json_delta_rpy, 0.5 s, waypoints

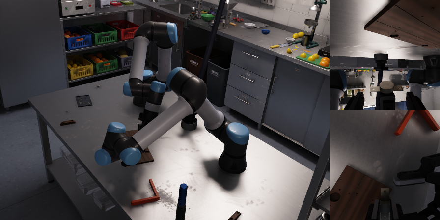R 438 121 909, 40 14 -91, 88 23 42, 14. L 478 138 899, -91 -31 -29, 33 -94 -1, 58. Camera 1267 1269 1892, -56 -67 -50, -79 62 5

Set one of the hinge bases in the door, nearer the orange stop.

{"right": {"position": {"x": -41.8, "y": -31.1, "z": -58.3}, "rotation": {"roll": -4.5, "pitch": 18.9, "yaw": -25.6}, "grip": 0.00}, "left": {"position": {"x": 5.1, "y": 73.4, "z": -1.5}, "rotation": {"roll": 1.6, "pitch": -9.0, "yaw": -0.7}, "grip": 0.41}}
